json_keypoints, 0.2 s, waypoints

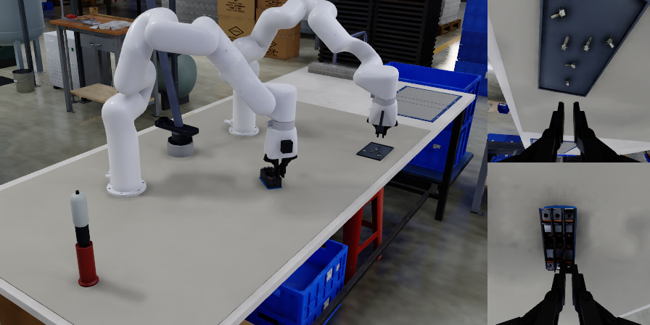R 452 -22 67, -1 0 -100, 60 80 0, 9. L 583 516 71, -10 33 -94, -96 -28 0, 13. Camera 1234 -1352 788, -52 75 -41, 82 58 2
{"right": {"points": [453.2, -22.8, 186.8, 443.2, -33.9, 66.9, 460.6, -10.9, 66.7]}, "left": {"points": [595.1, 476.7, 183.4, 567.3, 511.6, 70.8, 599.1, 520.9, 70.7]}}

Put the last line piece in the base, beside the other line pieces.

{"right": {"points": [453.1, -22.9, 186.8, 438.6, -40.0, 66.9, 465.1, -4.9, 66.7]}, "left": {"points": [595.0, 476.8, 183.4, 567.3, 511.7, 70.8, 599.1, 521.0, 70.7]}}
